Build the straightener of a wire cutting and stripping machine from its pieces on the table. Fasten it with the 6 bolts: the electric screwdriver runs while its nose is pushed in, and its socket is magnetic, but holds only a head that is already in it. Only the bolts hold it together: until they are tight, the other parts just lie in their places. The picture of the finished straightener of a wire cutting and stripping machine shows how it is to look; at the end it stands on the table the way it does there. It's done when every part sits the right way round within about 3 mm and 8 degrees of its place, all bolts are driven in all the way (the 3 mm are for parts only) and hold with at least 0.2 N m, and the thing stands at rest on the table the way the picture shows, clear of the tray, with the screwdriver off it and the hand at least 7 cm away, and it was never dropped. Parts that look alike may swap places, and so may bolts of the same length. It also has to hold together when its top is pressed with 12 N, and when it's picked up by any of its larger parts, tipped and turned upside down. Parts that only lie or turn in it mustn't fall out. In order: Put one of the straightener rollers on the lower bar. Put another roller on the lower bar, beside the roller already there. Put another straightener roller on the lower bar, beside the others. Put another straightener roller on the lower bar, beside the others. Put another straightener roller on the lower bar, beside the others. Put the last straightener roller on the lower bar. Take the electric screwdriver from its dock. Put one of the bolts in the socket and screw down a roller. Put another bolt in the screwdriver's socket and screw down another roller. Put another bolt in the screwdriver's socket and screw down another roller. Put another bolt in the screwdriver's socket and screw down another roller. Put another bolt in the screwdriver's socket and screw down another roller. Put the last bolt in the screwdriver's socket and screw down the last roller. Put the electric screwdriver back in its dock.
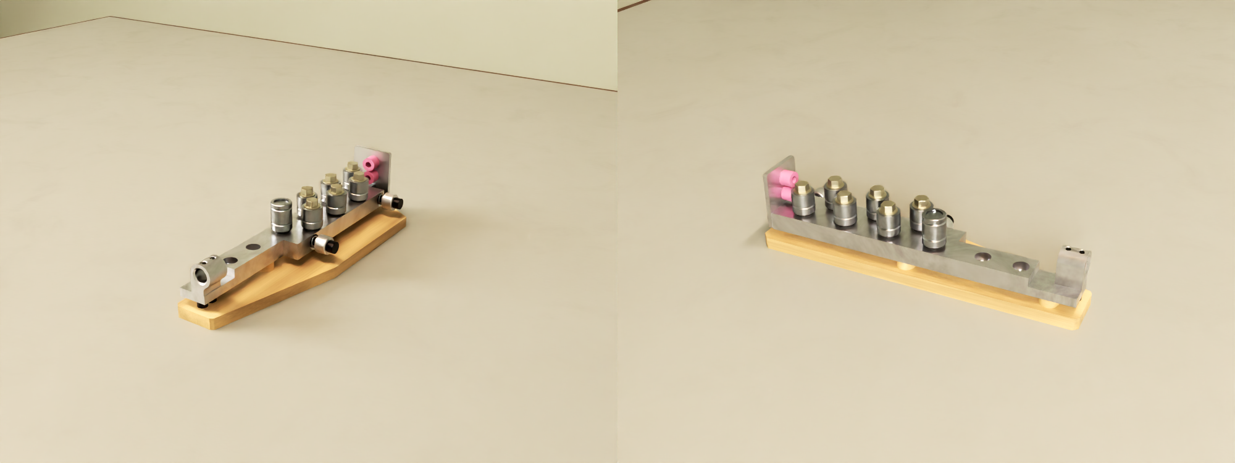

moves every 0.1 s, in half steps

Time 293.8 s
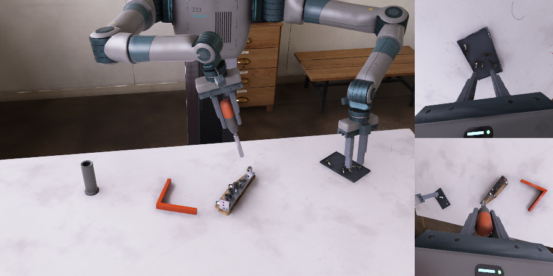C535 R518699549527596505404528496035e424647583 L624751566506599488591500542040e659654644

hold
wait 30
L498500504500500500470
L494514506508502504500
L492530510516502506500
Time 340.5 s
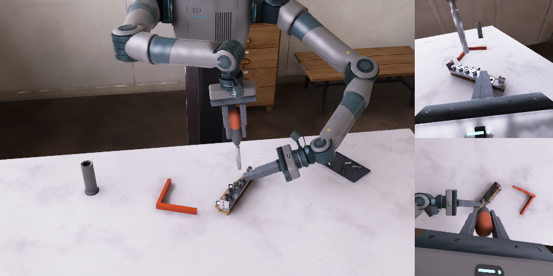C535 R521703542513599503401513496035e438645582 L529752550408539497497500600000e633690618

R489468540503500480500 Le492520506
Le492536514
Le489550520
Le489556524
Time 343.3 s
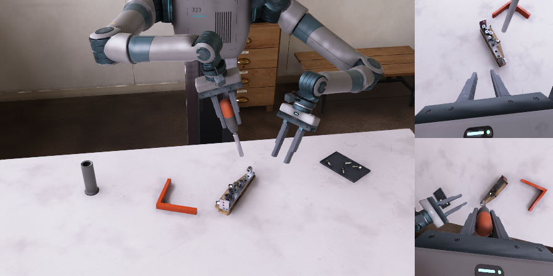C535 R518698549527596505404528496035e424648583 L560738557467588467427499568040e643698635

L599498529547430465500
L599500529549430471500
L599504531549428477500e487474466
L599506533546428485500e503462478
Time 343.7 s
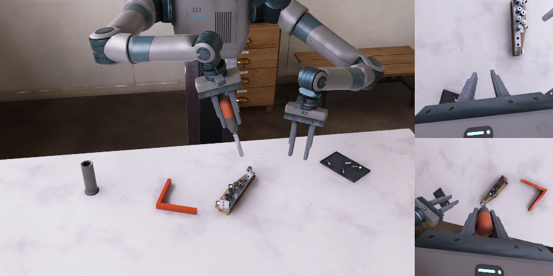C535 R518698549527596505404528496035e424647583 L576738560492598482407499536040e641694629

L603508533540426489500e520446495
L607508535534424495500
L607510533526422499500
L607512533518420501500
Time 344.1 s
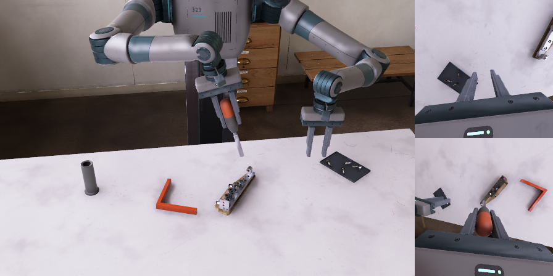C535 R518698549527596505404528496035e424647583 L592740565499600501400499497040e645687631

L607516533514418502500
L605518531510418502500
L603522533510416502500
L601526533508416502500
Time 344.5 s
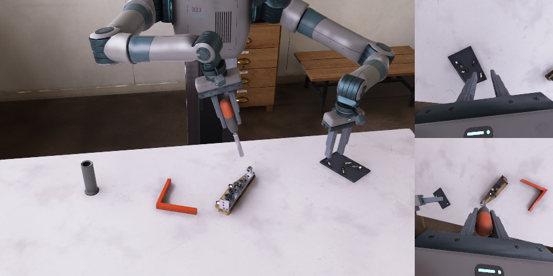C535 R518698549527596505404528496035e424647583 L609743570496600506411499454040e652685640

L595528531508416504500
L587530526506418504500
L571528520504424506500
L552528515504434504500
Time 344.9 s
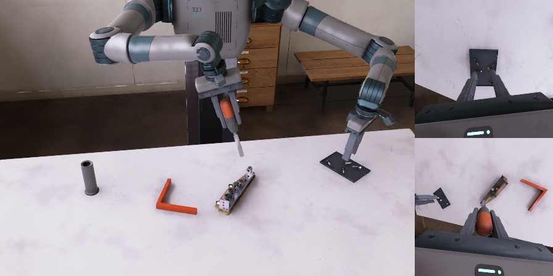C535 R518698549527596505404528496035e423647583 L623748574490599507439499421040e657683650

L532520511502450502500
L514512506
L506504504500484500500
hold
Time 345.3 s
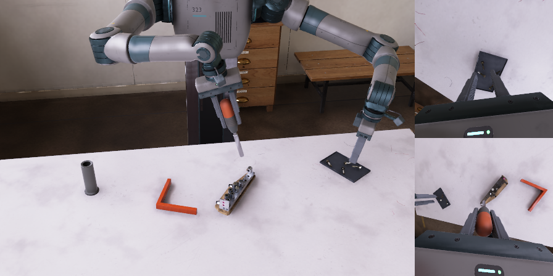C535 R518698549527596505404528496035e423647583 L627751575487599506458500409040e659683653

L500498502
hold
hold
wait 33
L500502502498502496470
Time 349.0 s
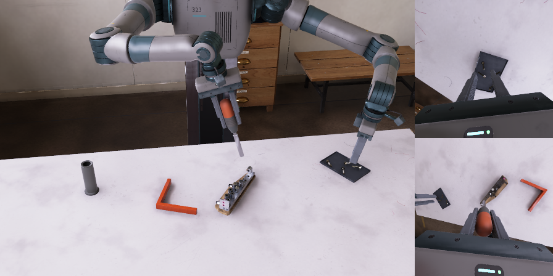C535 R518698549527596505404528496035e423647583 L627751575487599506459500409040e659683653

L504514500496504490500
L508526498492506484500e498504496
L508534496491508480500
L508532496489508482500
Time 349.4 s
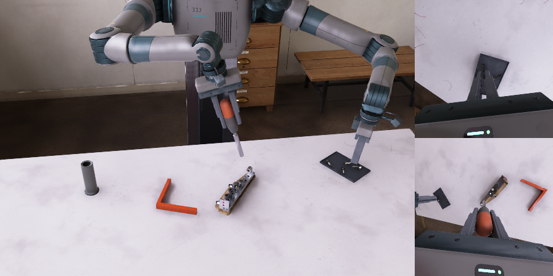C535 R518699549527596505404528496035e423648583 L628754575493600503456500410010e659684653

L506528498492506486500
L502524500
L502520502
L500516502
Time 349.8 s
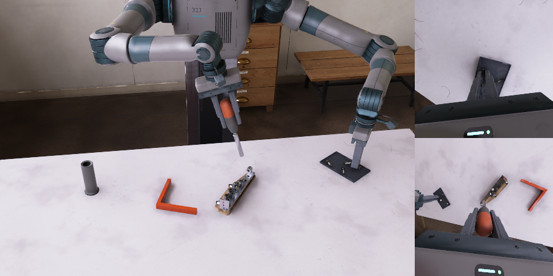C535 R518698549527596505404528496035e424648583 L629759574499600500454500411010e659685654

L500510500
L498506500
hold
L498502502
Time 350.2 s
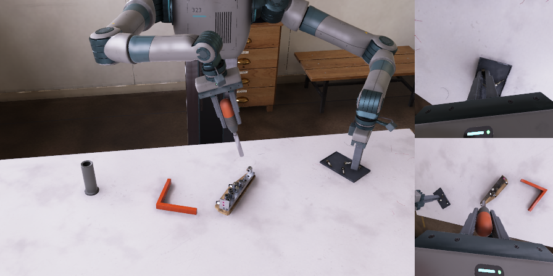C535 R518698549527596505404528496035e424648583 L629760574500600500454500411010e658685654

hold
hold
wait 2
L498502502500500500490
hold
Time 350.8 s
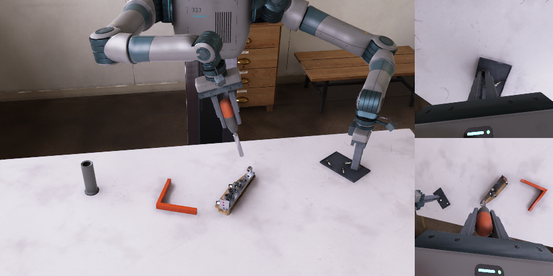C535 R518698549527596505404528496035e424648583 L629760574500600500454500411004e658685654

hold
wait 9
L498500502
L496486502500506500500
L494466502500512500500
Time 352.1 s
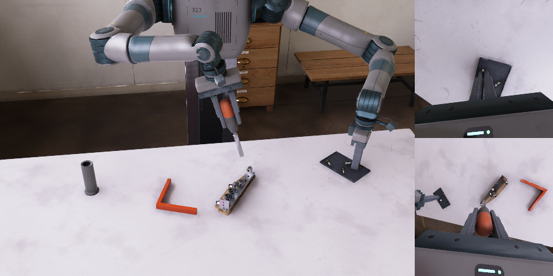C535 R518698549527596505404528496035e424648583 L629760574500600500454500411004e658685654

L482444501500532500500
L468428499500554500500
L446428496500572500500
L430436490500582500500
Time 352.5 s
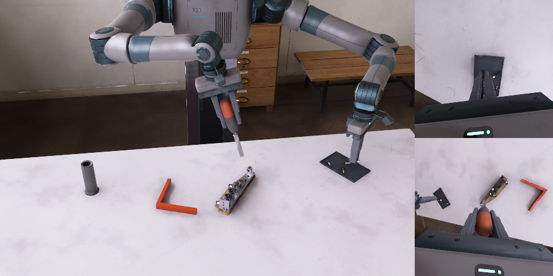C535 R518698549527596505404528496035e423648583 L625751574500600500435500424004e659683652

L418448486500586500500
L410456483500588500500
L405462479500586500500
L403466477500586500500
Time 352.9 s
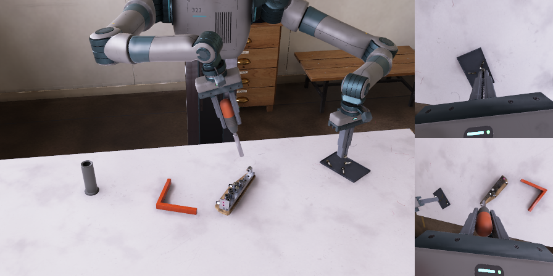C535 R518698549527596505404528496035e424648583 L613744571500600500408500461004e655683645

L401470477496584500500
R498498502 L399474475492582500500
R498500502 L399480475482580501500
L399486475472578505500
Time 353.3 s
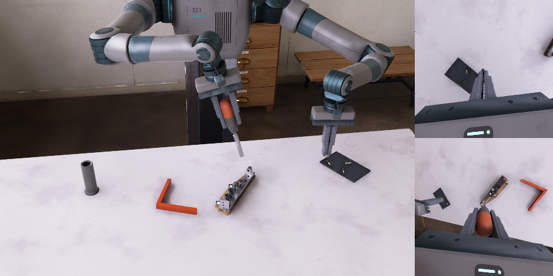C535 R518699549527596505404528496035e424648583 L597741567499600496400500505004e650685636

R500500504 L401488473462576509500
R500500504 L403490471456574515500
R500500504 L403492471451572523500
R500502502 L403496471449568529500
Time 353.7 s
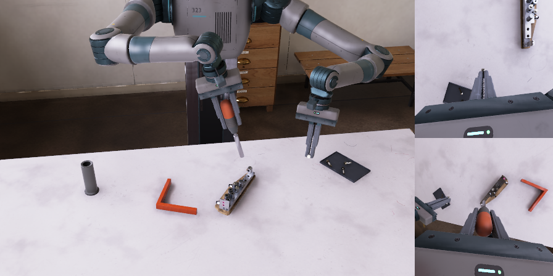C535 R518699549527596505404528496035e424648583 L582739562488597478410499544004e649687637

L403498471447566537500e524518557
R500502502 L403498471447564543500
L403498473449564549500
R498500502 L405498473452562553500
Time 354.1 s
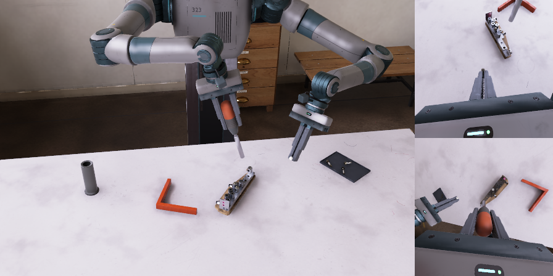C535 R519700549527596505404528496035e424648583 L567740558459583463431499573004e653690645

R498500502 L409500475458558555500
R498500502 L413500474462554557500
R498500502 L413500474468552559500e438608492
R498500502 L407502473472554561500
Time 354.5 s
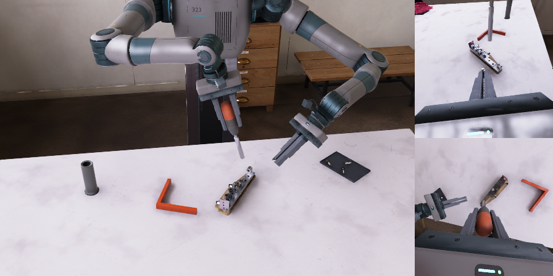C535 R519701549527596505404528496035e424649583 L553740554427559467458498591004e650699647

R500500502 L401504477478558559500
R500500502 L398508483484560554500
L400506489489552542500
R498500502 L410508495493536526500
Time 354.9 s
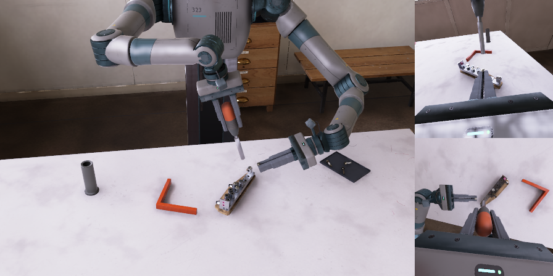C535 R519701549527596505404528496035e424649583 L539742550406533489488499599004e631717638

L430506500
R498498504
L480502503
L492500502498500500500
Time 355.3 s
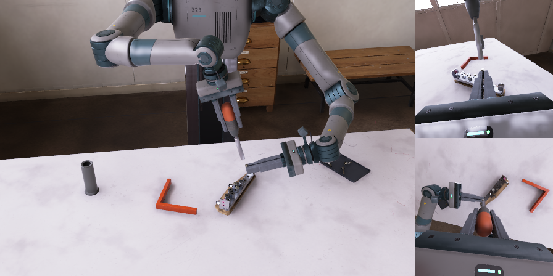C535 R519702549527596505404528496035e424649583 L530743550404527496496500600004e624721633

hold
hold
hold
hold
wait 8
